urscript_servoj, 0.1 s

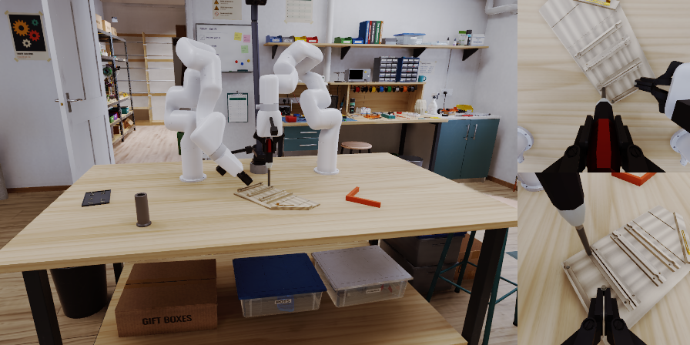R joints 150 16 -124 165 92 51 -140, 301 -111 824, 0 69 -73, 100 -4 -3, 2. L joints -22 -36 71 132 37 67 29, 274 -11 947, 0 1 -100, 0 -100 -1, 28. Camera 1562 -283 1245, -94 17 -30, 17 98 0
servoj([2.6204, 0.2804, -2.1727, 2.8760, 1.6022, 0.8859, -2.4496]) # right
rq_move(250) # right
servoj([-0.3869, -0.6362, 1.2473, 2.3010, 0.6469, 1.1644, 0.4989]) # left
rq_move(174) # left

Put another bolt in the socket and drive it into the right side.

servoj([2.5748, 0.1178, -2.1079, 2.8508, 1.6832, 0.7835, -2.6199]) # right
rq_move(254) # right
servoj([-0.3827, -0.6369, 1.2510, 2.3165, 0.6559, 1.1487, 0.4935]) # left
rq_move(255) # left
